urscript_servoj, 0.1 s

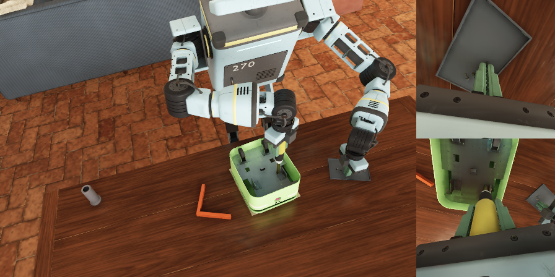R joints 121 18 -95 89 98 -88 41, 506 -50 1006, -1 0 -100, -49 87 0, 36. L joints 80 35 -71 83 63 -85 -46, 537 226 775, 0 0 -100, 100 0 0, 2. Torso joints 439. Base. Camera 1095 -323 1862, -64 5 -77, 23 97 -13
servoj([2.1196, 0.3188, -1.6521, 1.5517, 1.7187, -1.5437, 0.7162]) # right
rq_move(172) # right
servoj([1.3881, 0.6099, -1.2403, 1.4405, 1.1076, -1.4847, -0.7941]) # left
rq_move(251) # left
set_torso([0.439])
set_base([0.000, 0.000, 0.0000])

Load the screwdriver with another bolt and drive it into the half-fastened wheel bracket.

servoj([2.1141, 0.3175, -1.6564, 1.5575, 1.7088, -1.5342, 0.7239]) # right
rq_move(196) # right
servoj([1.3871, 0.6088, -1.2407, 1.4360, 1.1088, -1.4830, -0.7962]) # left
rq_move(255) # left
